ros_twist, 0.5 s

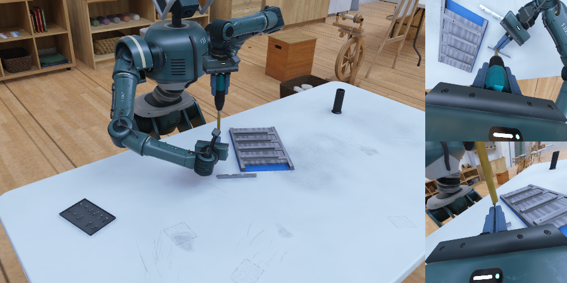R 392 -73 853, -64 76 -12, 77 64 1, 2. L 392 -69 1044, 1 0 -100, -35 -94 0, 33. Base. Camera 1356 -873 1575, -67 54 -50, 62 79 3

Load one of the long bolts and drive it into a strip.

right_twist: {linear: {x: 0.000, y: 0.000, z: 0.000}, angular: {x: 0.00, y: 0.00, z: 0.00}}
right_gripper: {position: 0.000}
left_twist: {linear: {x: -0.017, y: 0.006, z: -0.009}, angular: {x: 0.00, y: 0.00, z: 0.00}}
left_gripper: {position: 0.000}
cmd_vel: {linear: {x: 0.000, y: 0.000}, angular: {z: 0.000}}
